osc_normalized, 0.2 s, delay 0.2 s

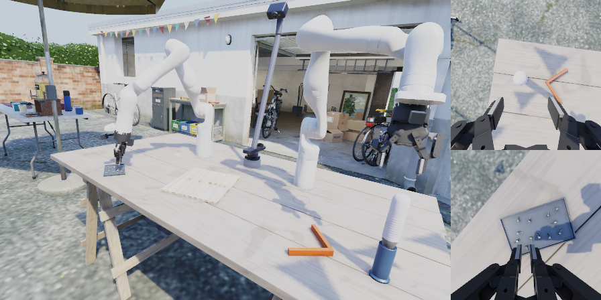R 582 -415 70, 13 -14 -98, -74 -67 0, 14. L 460 672 297, 34 5 -94, 14 -99 0, 71. Camera 1170 656 466, -78 -57 -27, -60 80 6

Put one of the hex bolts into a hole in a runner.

[0.034, 0.026, -0.013, -0.201, -0.141, -0.075, 0.68, 0.001, -0.001, 0.000, 0.000, 0.000, 0.000, -0.65]
